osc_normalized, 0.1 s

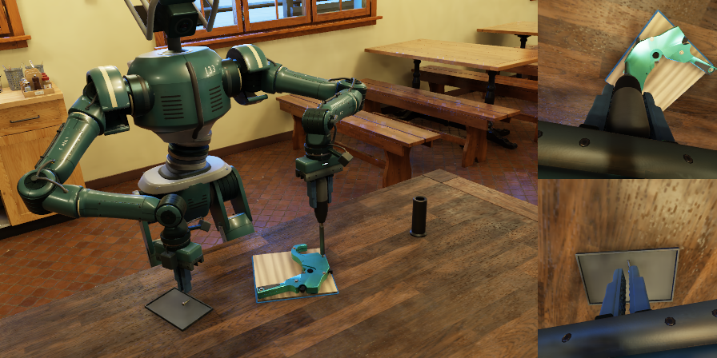R 405 -187 51, 0 0 -100, 87 49 0, 7. L 468 178 198, 0 0 -100, 0 -100 0, 36. Base. Camera 1383 -444 740, -81 43 -39, 49 87 -7

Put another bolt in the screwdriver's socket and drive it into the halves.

[0.000, 0.000, 0.000, 0.000, 0.000, 0.000, 0.85, 0.000, 0.000, -0.017, 0.000, 0.000, 0.000, 0.99, 0.000, 0.000, 0.000]
